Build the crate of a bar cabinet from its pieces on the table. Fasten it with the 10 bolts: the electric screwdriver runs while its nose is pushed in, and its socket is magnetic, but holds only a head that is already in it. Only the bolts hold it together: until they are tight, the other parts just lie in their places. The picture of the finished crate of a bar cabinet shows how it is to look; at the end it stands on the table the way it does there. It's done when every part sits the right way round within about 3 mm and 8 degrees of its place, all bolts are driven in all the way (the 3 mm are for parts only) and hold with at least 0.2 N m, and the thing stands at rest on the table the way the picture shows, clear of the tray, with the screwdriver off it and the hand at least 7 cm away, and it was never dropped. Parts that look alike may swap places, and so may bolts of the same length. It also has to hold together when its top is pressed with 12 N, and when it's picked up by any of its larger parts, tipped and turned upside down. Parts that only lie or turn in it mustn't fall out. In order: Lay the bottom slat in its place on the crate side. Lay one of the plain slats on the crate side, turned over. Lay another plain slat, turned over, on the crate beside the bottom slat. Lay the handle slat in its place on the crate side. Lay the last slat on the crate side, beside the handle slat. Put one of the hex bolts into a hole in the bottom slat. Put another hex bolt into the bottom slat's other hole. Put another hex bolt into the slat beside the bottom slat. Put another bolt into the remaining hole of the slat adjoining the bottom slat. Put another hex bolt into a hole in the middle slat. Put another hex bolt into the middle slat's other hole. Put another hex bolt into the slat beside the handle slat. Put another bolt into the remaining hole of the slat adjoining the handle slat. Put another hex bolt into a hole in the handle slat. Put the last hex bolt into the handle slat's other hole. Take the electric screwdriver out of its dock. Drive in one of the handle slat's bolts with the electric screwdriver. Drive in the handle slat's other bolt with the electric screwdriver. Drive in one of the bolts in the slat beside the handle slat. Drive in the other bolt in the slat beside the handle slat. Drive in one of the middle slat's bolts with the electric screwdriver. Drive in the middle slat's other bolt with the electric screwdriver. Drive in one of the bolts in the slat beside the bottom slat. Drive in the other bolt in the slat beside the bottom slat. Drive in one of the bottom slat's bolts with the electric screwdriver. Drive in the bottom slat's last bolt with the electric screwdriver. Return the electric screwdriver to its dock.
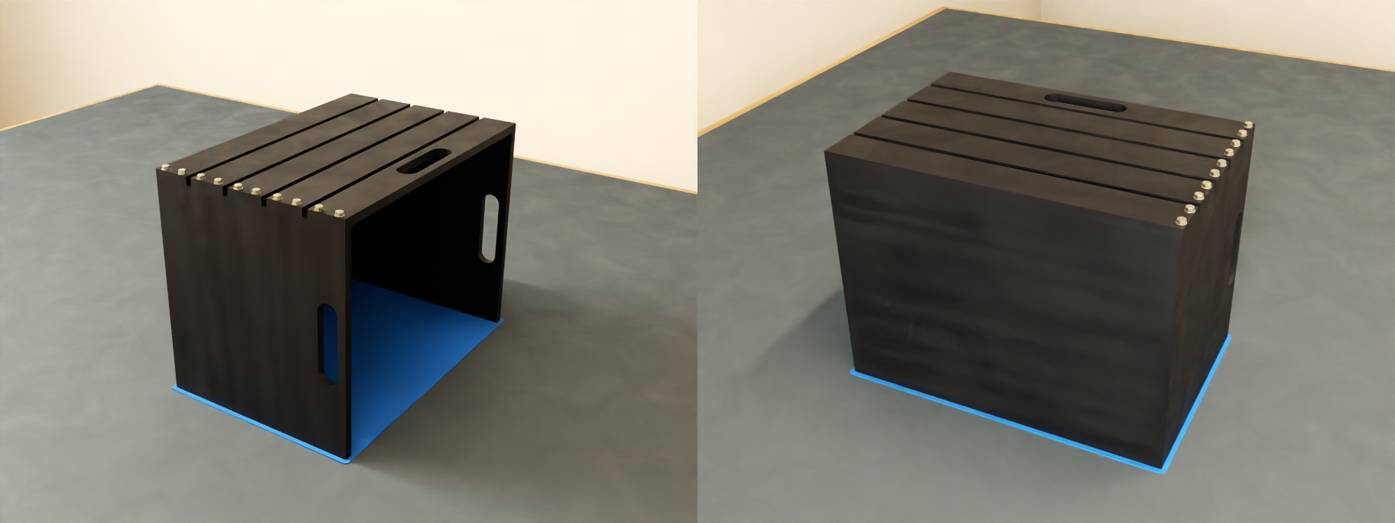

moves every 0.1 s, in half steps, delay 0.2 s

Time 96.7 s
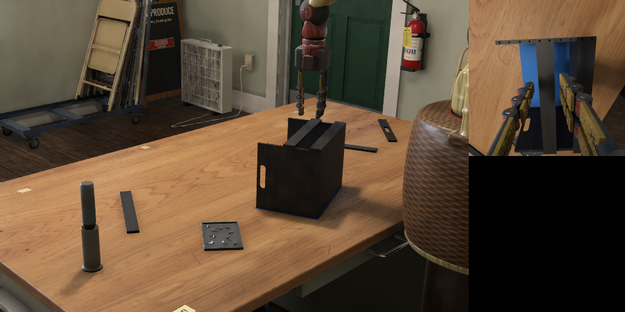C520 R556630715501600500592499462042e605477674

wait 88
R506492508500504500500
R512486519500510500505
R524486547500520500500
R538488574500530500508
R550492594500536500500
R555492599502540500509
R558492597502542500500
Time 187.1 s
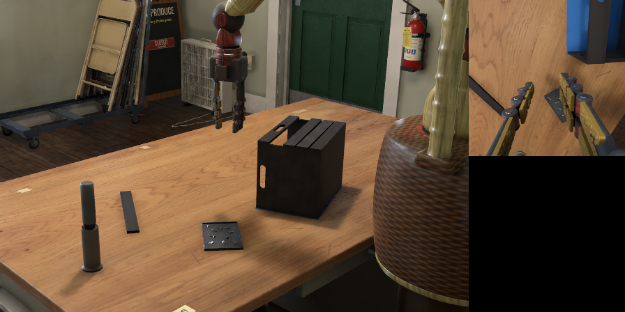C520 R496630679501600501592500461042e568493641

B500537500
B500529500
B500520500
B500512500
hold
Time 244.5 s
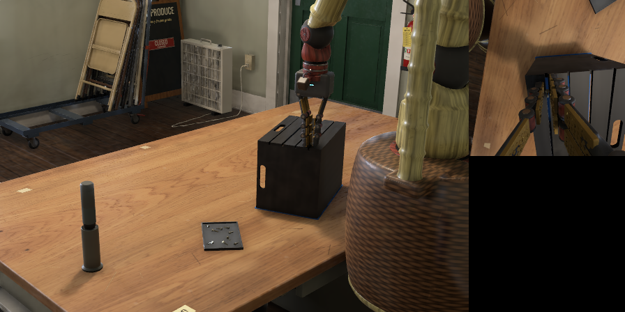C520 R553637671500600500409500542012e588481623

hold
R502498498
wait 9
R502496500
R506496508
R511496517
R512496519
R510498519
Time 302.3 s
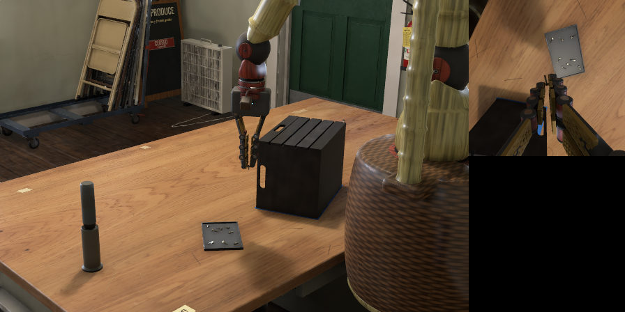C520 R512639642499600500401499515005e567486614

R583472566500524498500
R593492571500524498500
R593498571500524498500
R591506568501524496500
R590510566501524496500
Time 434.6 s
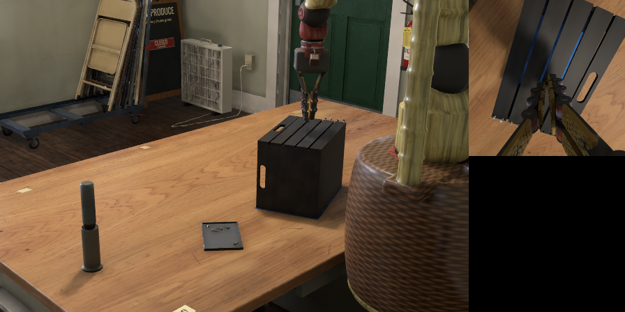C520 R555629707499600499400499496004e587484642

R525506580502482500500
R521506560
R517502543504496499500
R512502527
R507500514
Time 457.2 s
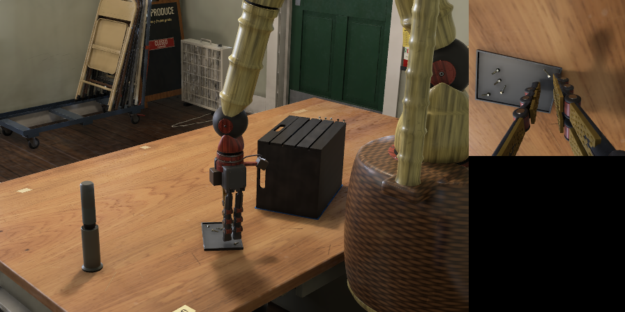C520 R500681622500600499535499406021e535513613

R504508499
R502508498
R502508500
R500506500
R502506500
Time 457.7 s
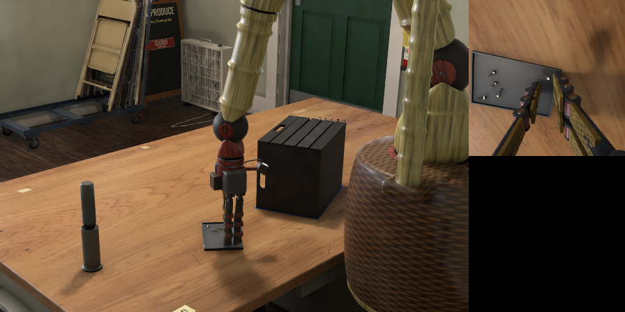C520 R500684622500600499535499406021e534516613

R502504498
hold
R502496500
hold
hold
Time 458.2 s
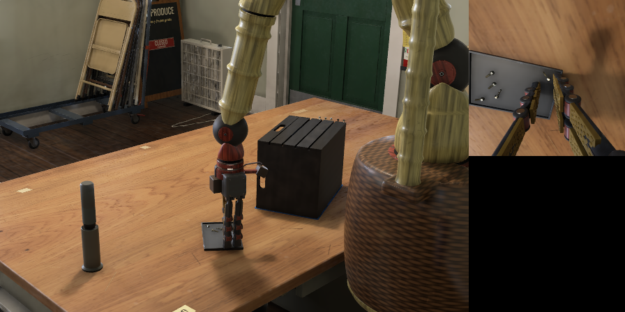C520 R500685622500600499535499406021e533517613

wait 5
R501496506
R497496514
R494496519
R495496521
R497496522
R497496520
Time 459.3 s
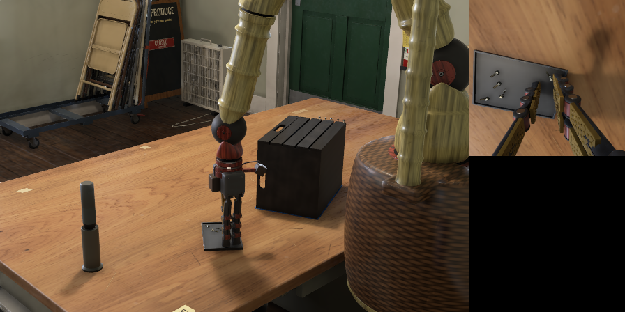C520 R499685625500600499535499406021e533517616

R497496514
hold
hold
hold
hold
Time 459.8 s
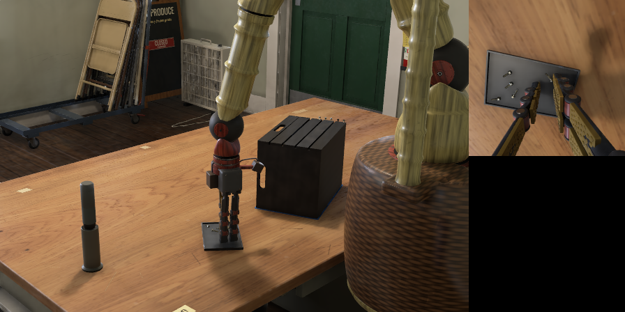C520 R498685629500600499535499406021e533517618

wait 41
R504498501500500502503
R500490502
R495480505500500500513
R483474519
R473476539
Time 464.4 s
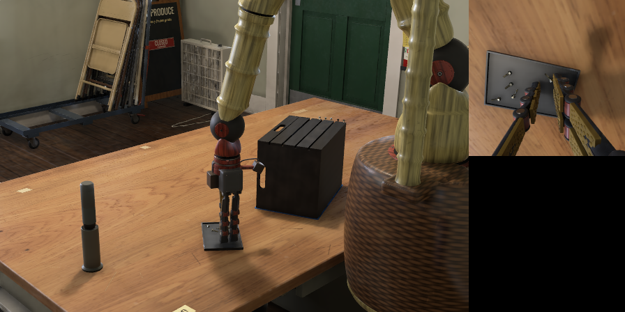C520 R498685629500600499535499406021e533517618

R469482544
R475488535
R487492520
R496494507
hold
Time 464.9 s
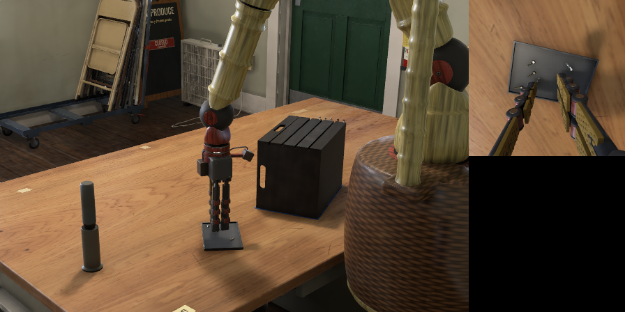C520 R491680637500600499535499406034e534516622

hold
hold
hold
hold
hold
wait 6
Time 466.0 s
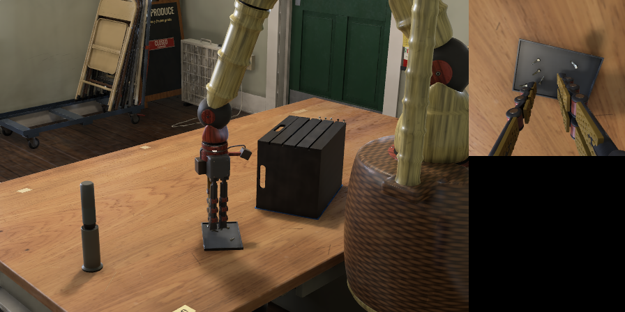C520 R490680638500600499535499406034e533516622

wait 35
R503496497500508502500
R503496495500518502494
R506496491500534500500
R510498490500550500489
R513500489500560500500
R513498489500566500485
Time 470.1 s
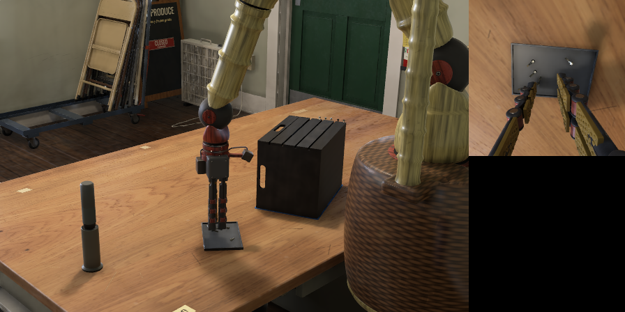C520 R491680636499600500511500401034e534515621

R512498491500568500500
R512496491500566500493
R513496489500566500500
R513496489500568502500
R513496489500568502500
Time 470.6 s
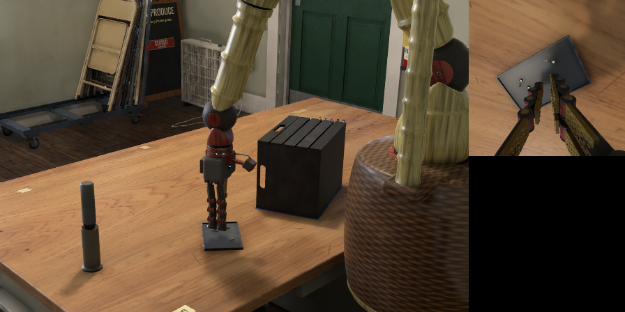C520 R494680634499600500452500412012e534515619

R510496490500566500500
R513496489498566500500
R515496489498568500500
R515496489500568500500
R513498489500566500500
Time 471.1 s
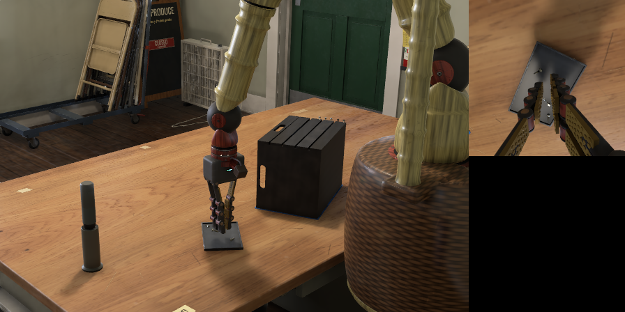C520 R496680631499600500413500451012e535514618

R511500488500566500500
R511500488500568500500
R511498488500566500500
R513496489500560500500
R510496492500548500500
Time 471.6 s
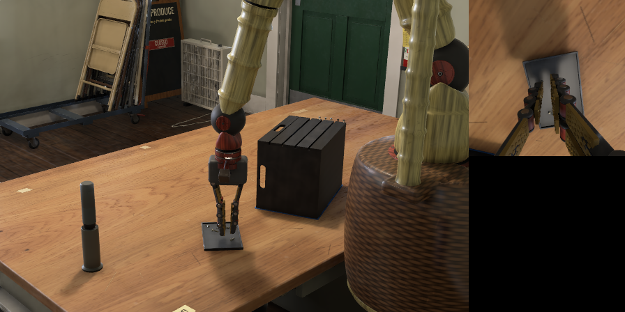C520 R499681628500600501401500511012e535513616

R508496494500534500500
R505496497500520500500
hold
R502498500
hold
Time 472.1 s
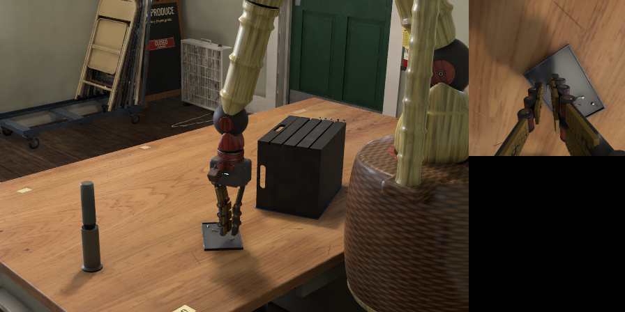C520 R500680626501600501410500543012e536513615

hold
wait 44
R502500500500502502500
R502506500
R504508501500502500500
R504508501500502500500
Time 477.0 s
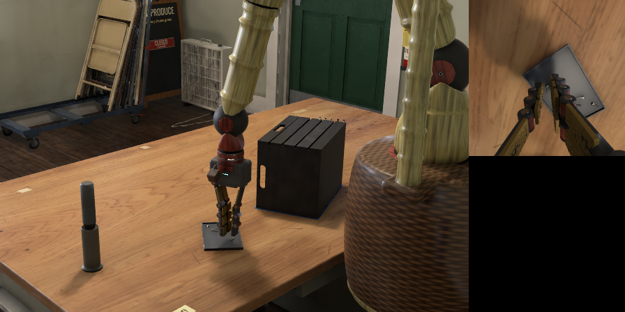C520 R500681626500600501410500544012e536513615

R502508500500504502500
R502508500
R502508502
R502508502
R502508500
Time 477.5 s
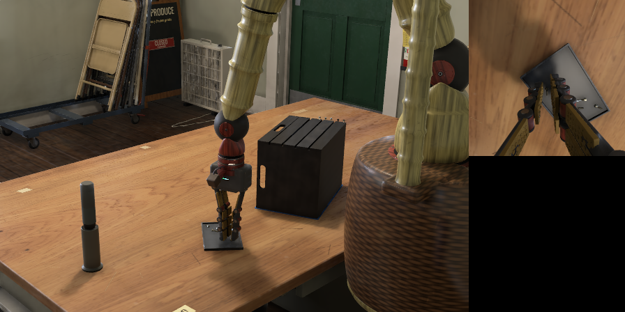C520 R500684627500600501411499546012e534516616

R502506500
hold
hold
hold
hold
hold
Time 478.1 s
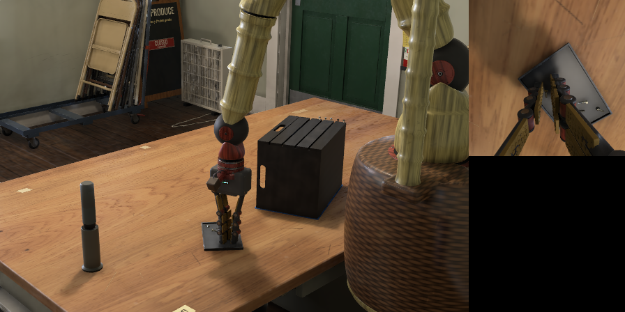C520 R500686627500600501411499546012e533518617

R502498500500500500488
hold
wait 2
R504496499
hold
hold
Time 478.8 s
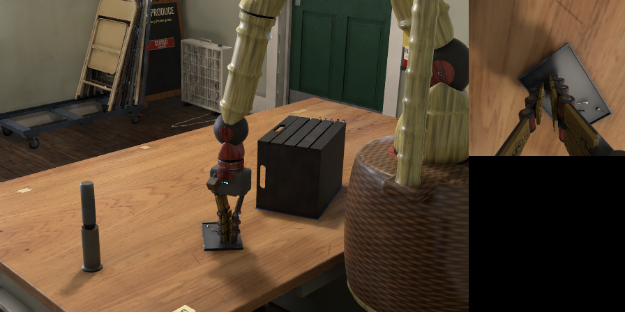C520 R500686627500600501411500546007e533518617

hold
hold
hold
hold
R502496500
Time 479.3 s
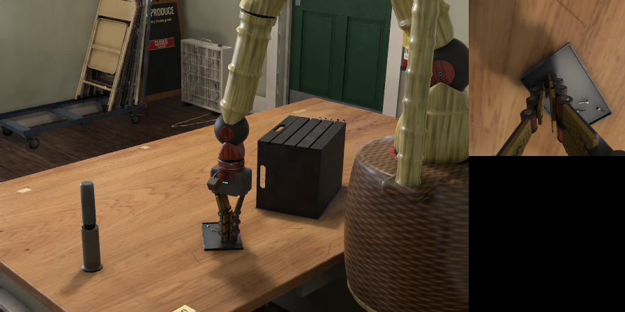C520 R500686627500600501411500546006e533518617

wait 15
R502488500
R502472500
R505450503
R512428511
R518412521500498500500
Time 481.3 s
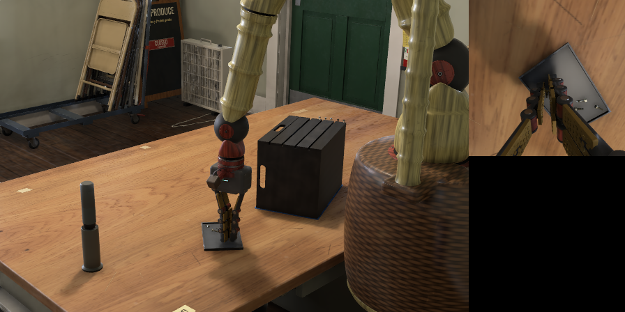C520 R500684627500600501411499546006e534516616

R525404533
R528404537498498498500
R524404536498496498500
R521404534
R522404530500498498500
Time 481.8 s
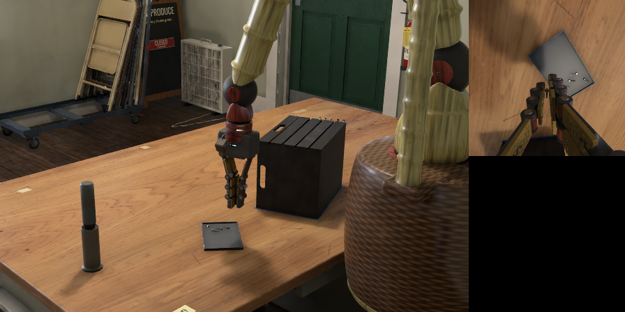C520 R505662633499600501411499545006e549498617

R523406532500496498500
R524408536
R530418548500496498500
R541438561
R553462572500496498500
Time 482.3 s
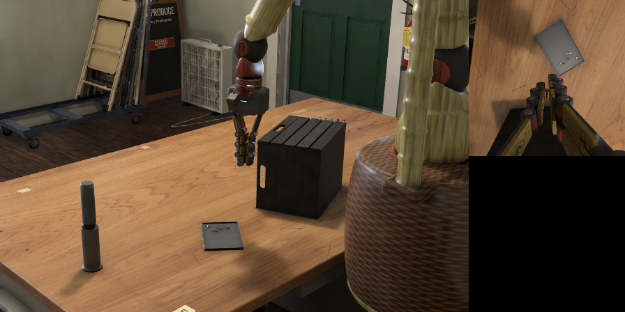C520 R510638642499600500409499542006e566483615

R558482579
R561498582500498498500
R563508584500496498500
R561512582
R558512579502498498500
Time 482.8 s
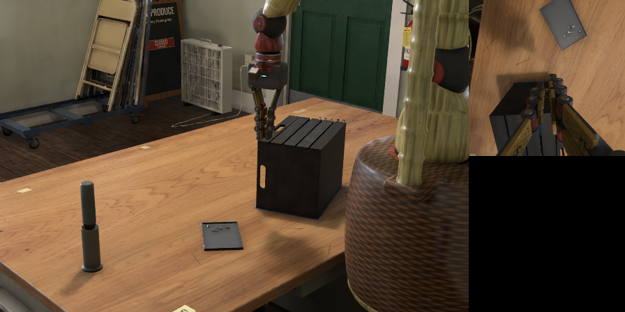C520 R523629660499600500408499540006e577479620

R547514564
R530520540502498498500
R514520518
R505510505
hold
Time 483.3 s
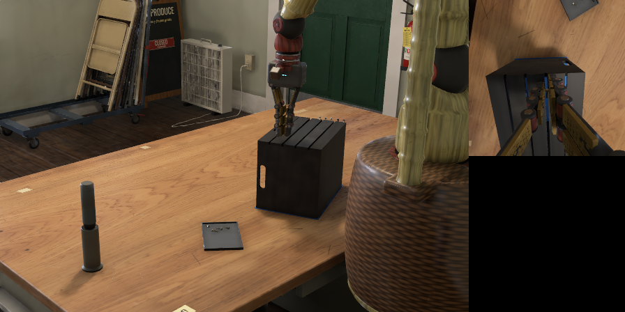C520 R536633678499600499407500538006e579482629

hold
hold
hold
hold
hold
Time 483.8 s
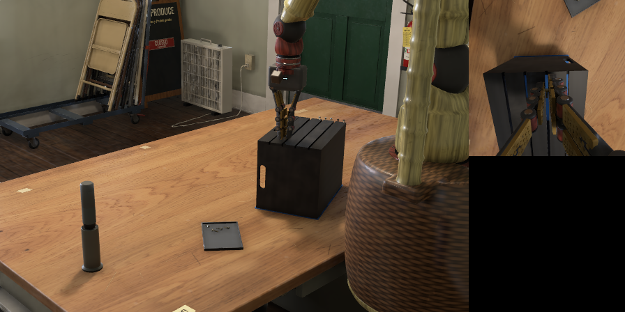C520 R536635679500600500407500537006e578482630

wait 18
R502500498500496500500
R502504498500490500500
R502508498502486500500
R504506499
R505504497
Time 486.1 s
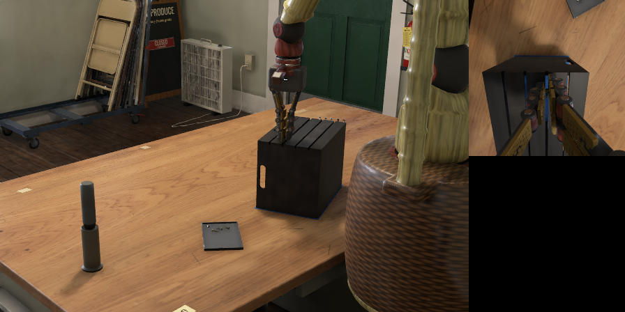C520 R536636679500600500406500533006e578483631

R504500499500500500500
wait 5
R502498498500500500514
R502498498500500500505
hold
hold
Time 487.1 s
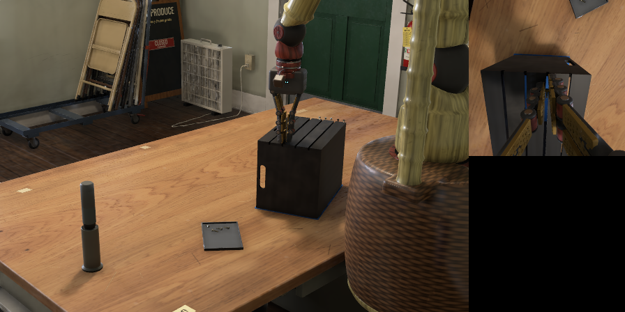C520 R536637679500600501405500530006e577483631

hold
hold
hold
hold
hold
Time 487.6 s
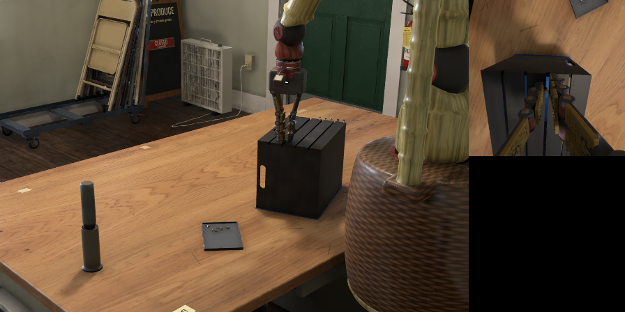C520 R536637679500600501405500530011e577484631

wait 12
R505496505
R507494514
R510494519
R510496519
R508500512
R503500503
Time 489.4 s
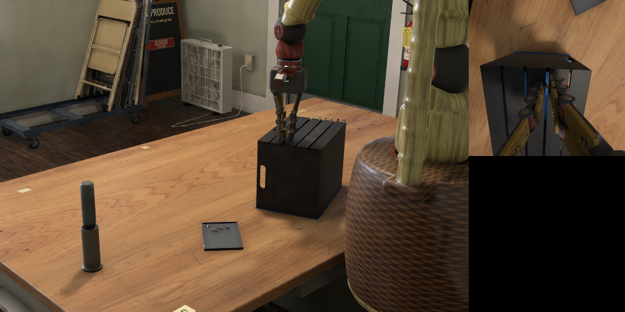C520 R537637681500600501405500530011e578484632

hold
hold
hold
hold
hold
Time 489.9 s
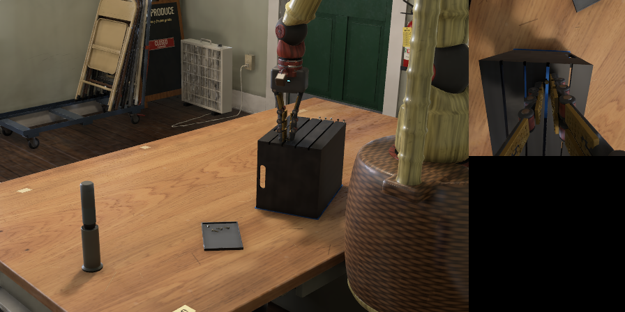C520 R538637682500600501405500530011e578484633

hold
hold
hold
R502496498
hold
hold
R502498500
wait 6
R500496498
R501496496
R501498496
hold
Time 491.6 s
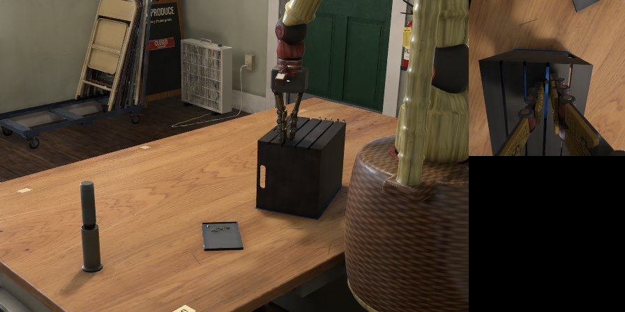C520 R538637682500600501405500530011e578484633

hold
R502498498
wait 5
R502496500
R503496503
hold
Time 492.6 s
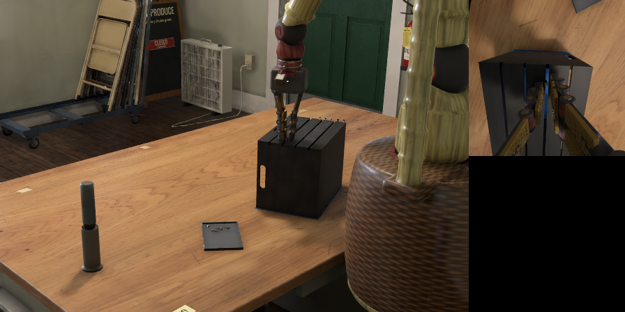C520 R537637682500600501405500530011e577484633

R502498500
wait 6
R502498498500500500489
R502500498
R502502498
hold
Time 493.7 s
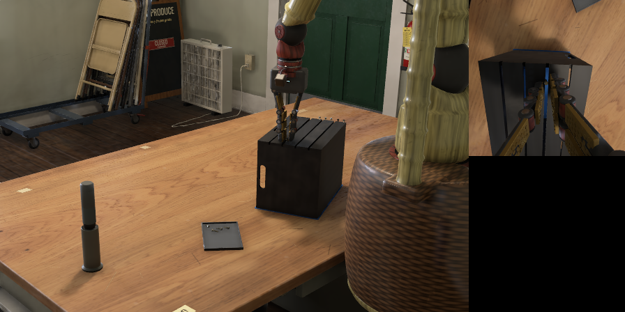C520 R537637682500600501405500530011e577484633

hold
hold
hold
hold
hold
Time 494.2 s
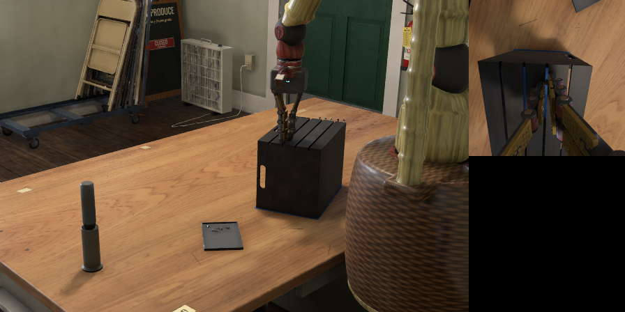C520 R537638682500600501405500530005e577484633

hold
hold
hold
R502498498
R502486498
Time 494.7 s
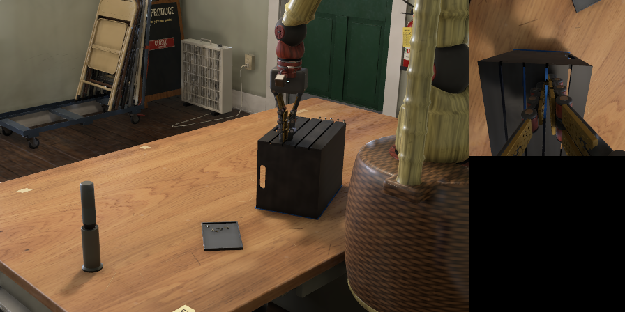C520 R537638682500600501405500530004e577484633

R503470497
R503462497
R503464503500498500500
R512478521500492500500
R522488546500486500500
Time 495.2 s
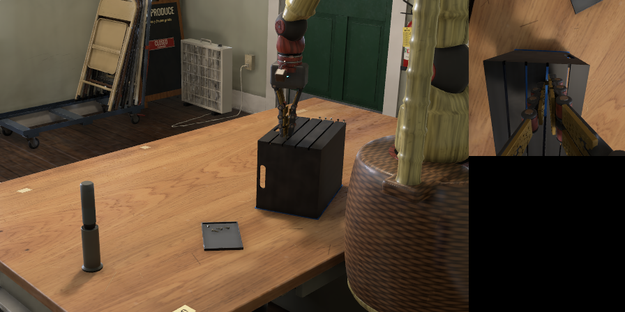C520 R538632682500600501405500530004e580481630

R535494570498480500500
R544492586500474500500
R546490595502472500500
R546490595502470498500
R544496596502468498500
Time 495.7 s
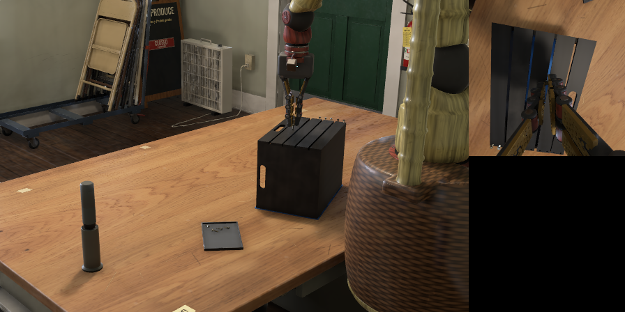C520 R544630695500600500401500516004e582483636

R539502597502468498500
R540508593502470498500
R539508587502472498500
R533506569502480500500
R523506551502490500500
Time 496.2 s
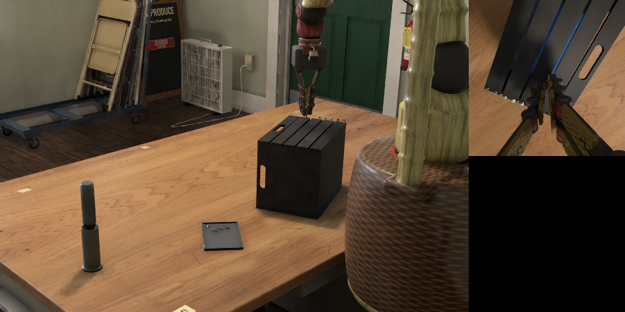C520 R555630721500600499401500488004e585489651

R515506534
R511502523
R506500512
R502498502
hold
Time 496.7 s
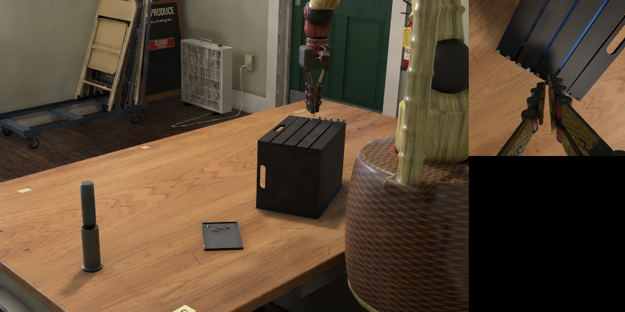C520 R561633735500600500402500478004e587495660

hold
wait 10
R501498496
R500500490
R501500488
R500500492
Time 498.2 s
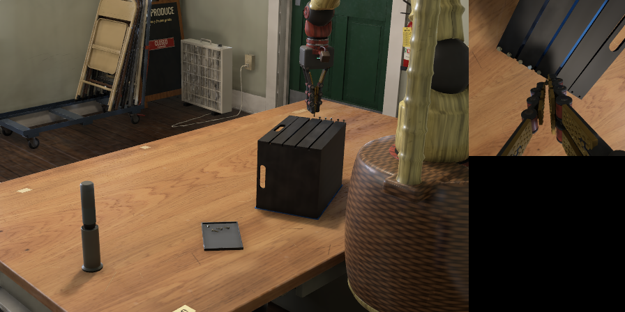C520 R561633736500600500402500478004e587495660

R499498496
hold
hold
hold
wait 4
R500498498
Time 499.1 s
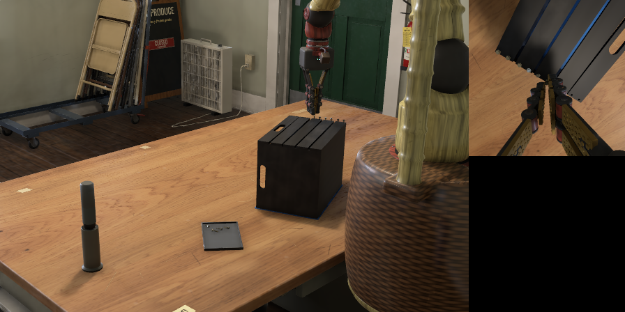C520 R561634734500600500402500478004e587495660

hold
R500498498
R500500498
R498500498
R498500498
R500502498
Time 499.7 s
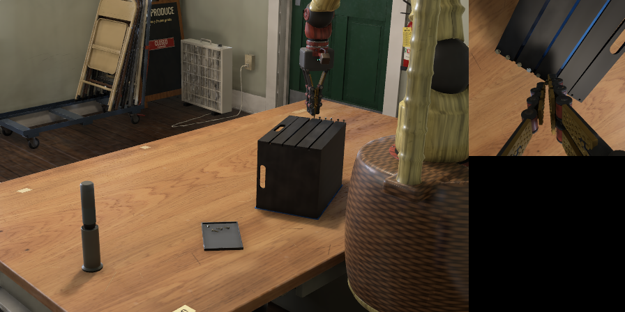C520 R561634735500600500402500478004e587495660

R500504498
R501502496
R499502496
hold
R501500494
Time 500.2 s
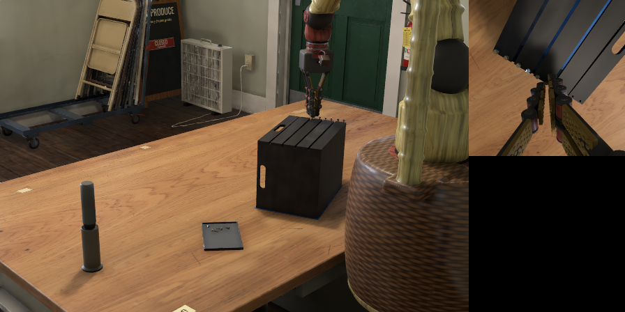C520 R561636735500600500402500478004e587496661

hold
hold
hold
hold
hold
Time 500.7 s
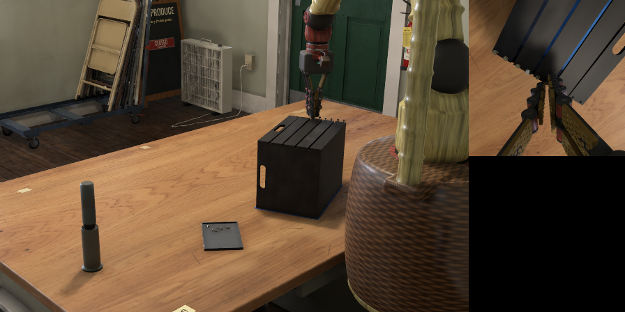C520 R561636735499600500402500478004e587496661

hold
R501498496500500498514
R501498496500500498506
hold
hold
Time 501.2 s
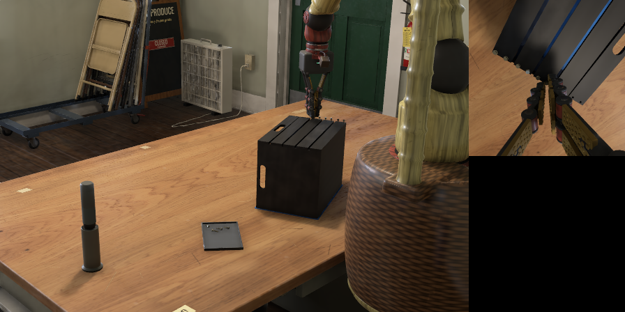C520 R561636735500600501402500478004e587496661

hold
hold
hold
hold
hold
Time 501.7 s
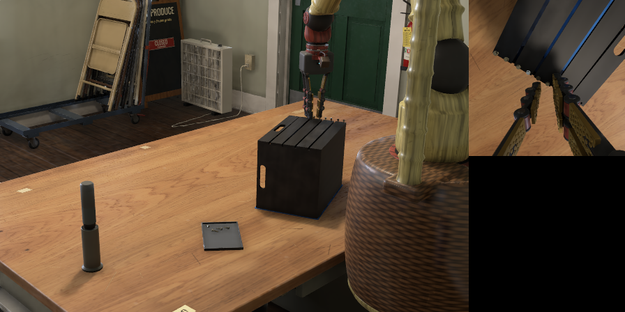C520 R561637734500600500402500478020e586496661

hold
hold
hold
hold
hold
